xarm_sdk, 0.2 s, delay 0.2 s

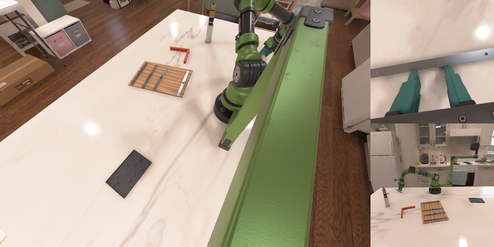R -38 -501 19, 25 -24 -94, -70 -72 0, 40. Camera 12 442 530, 24 -44 -87, -88 -48 0
arm.set_servo_cartesian([-38.0, -500.8, 18.7, -179.9, -20.2, -44.3])
arm.set_gripper_position(360)

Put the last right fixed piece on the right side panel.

arm.set_servo_cartesian([-21.4, -518.5, 17.7, -180.0, -20.2, -44.4])
